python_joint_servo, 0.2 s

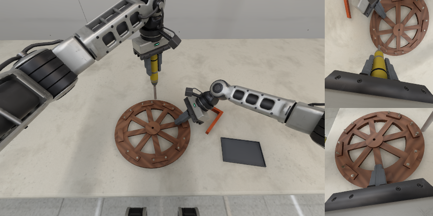R joints 52 34 -78 76 106 -57 -81, 433 -65 26, -16 66 -74, 97 23 0, 0. L joints 72 4 -59 61 -121 105 -96, 539 32 209, 0 0 -100, -60 80 0, 30. Torso joints 440. Base. Head 0 53. Camera 113 0 544, 60 0 -80, 0 -100 0
right.servo_j([0.901, 0.594, -1.369, 1.321, 1.850, -1.002, -1.408])
right.gripper.move(0.000)
left.servo_j([1.260, 0.074, -1.033, 1.062, -2.108, 1.834, -1.667])
left.gripper.move(0.030)
torso.move(0.440)
base.move(0.000, 0.000, 0.000)
head.move(0.001, 0.925)

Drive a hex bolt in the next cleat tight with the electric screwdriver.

right.servo_j([0.894, 0.584, -1.376, 1.306, 1.842, -0.998, -1.413])
left.servo_j([1.258, 0.107, -1.031, 1.073, -2.100, 1.834, -1.688])
left.gripper.move(0.020)
head.move(0.000, 0.925)
